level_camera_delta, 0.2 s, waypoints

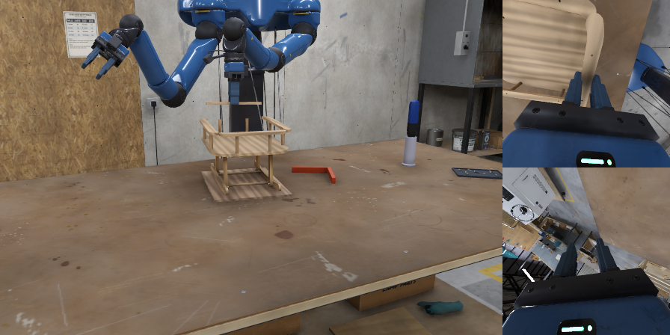R -465 53 1291, -35 58 -74, 75 65 15, 38. L -58 160 1422, -2 100 -4, -22 3 97, 20. Base. Camera 406, 0 26 96, 100 0 0

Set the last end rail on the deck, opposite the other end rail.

R500500500 L497532510503499499480 B500500500
